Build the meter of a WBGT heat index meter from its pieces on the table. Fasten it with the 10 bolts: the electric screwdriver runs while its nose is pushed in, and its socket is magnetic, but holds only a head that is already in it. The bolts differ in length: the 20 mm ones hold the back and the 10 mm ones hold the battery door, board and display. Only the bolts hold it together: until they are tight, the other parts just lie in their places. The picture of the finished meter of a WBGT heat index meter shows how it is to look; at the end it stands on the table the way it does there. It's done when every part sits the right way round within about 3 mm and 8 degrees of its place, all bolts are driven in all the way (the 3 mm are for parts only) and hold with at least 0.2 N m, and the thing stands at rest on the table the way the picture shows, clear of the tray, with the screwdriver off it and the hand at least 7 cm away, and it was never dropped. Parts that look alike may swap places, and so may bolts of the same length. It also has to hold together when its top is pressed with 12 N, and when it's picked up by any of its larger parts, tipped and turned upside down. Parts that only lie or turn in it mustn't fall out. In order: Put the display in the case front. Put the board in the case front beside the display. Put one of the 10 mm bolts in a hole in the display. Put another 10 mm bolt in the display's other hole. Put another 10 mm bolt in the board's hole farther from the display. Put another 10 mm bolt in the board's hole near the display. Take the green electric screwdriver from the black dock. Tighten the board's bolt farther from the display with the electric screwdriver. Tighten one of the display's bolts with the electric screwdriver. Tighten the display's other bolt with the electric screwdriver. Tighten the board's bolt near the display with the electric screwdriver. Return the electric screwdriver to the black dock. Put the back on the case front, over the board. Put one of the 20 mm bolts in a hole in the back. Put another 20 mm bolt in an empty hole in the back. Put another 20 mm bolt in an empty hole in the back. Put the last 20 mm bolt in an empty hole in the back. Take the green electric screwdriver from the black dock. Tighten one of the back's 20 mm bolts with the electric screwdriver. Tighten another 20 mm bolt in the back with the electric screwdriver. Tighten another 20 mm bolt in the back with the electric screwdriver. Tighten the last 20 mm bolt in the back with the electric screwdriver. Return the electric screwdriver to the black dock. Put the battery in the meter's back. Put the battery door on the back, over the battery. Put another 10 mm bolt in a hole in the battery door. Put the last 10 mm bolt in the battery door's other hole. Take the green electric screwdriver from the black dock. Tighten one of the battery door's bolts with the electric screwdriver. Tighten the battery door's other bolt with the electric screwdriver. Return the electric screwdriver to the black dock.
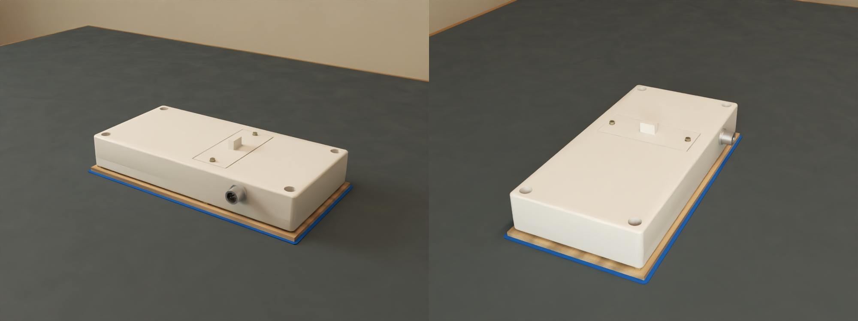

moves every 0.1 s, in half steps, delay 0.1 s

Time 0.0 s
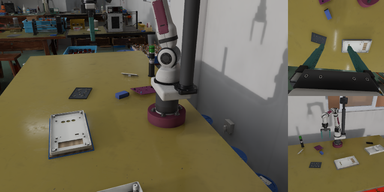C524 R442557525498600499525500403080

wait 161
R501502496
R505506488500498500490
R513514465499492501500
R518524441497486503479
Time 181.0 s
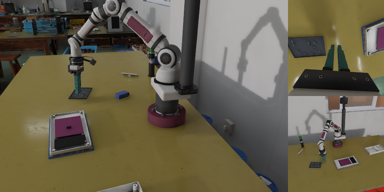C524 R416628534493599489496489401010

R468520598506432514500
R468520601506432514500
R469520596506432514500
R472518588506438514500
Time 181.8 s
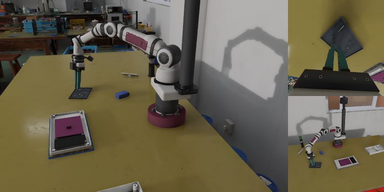C524 R404634567488598486570499429010

hold
hold
hold
hold
hold
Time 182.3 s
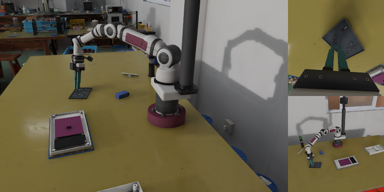C524 R403635567487598487571500430010

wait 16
R500506500500502500500
R499512501500506500500
R499520501500506500500
R500522503500506500500
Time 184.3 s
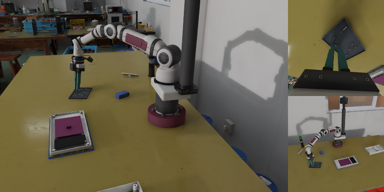C524 R403636568487598487570500428010

R500518503
R500512500
R500506500
hold
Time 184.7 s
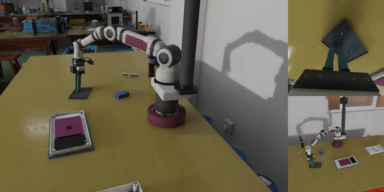C524 R403639568487598487568500427010

hold
R500504500501500499490
hold
R500504500500500500500
hold
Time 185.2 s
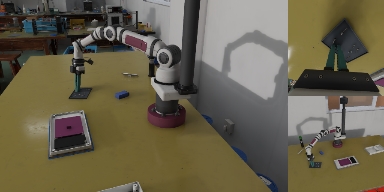C524 R403639568487598488568500427006

hold
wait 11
R501498499
R500490497
R501480499501500499500
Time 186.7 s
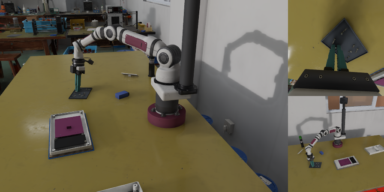C524 R403639568487598488568500427006

R507472498505500494500
R525470493513502482500
R550470489527502468500
R576478482539504454500
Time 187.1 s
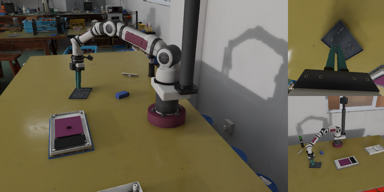C524 R407634567494600495567500426006

R591486477548504444500
R598492476551504438500
R599494477555504437500
R596498474555504437500
